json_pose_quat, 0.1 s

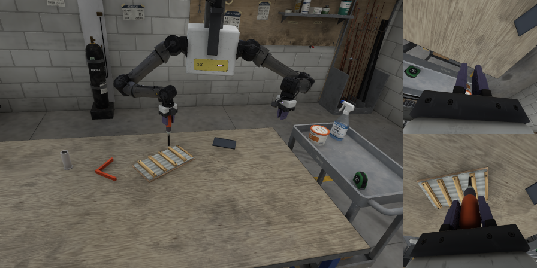R 354 -238 217, 1 1 -100, -67 74 0, 35. L 448 370 334, 0 0 -100, -88 -47 0, 14. Base. Camera 1647 -128 969, -84 5 -54, 2 100 6
{"right": {"position": [0.354, -0.238, 0.217], "rotation": [0.006, -0.359, 0.933, 0.001], "gripper": 0.035}, "left": {"position": [0.448, 0.370, 0.334], "rotation": [0.002, 0.856, -0.517, -0.001], "gripper": 0.014}, "base": [0.000, 0.000, 0.000]}

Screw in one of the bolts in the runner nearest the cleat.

{"right": {"position": [0.350, -0.234, 0.217], "gripper": 0.000}, "left": {"position": [0.447, 0.370, 0.334]}}
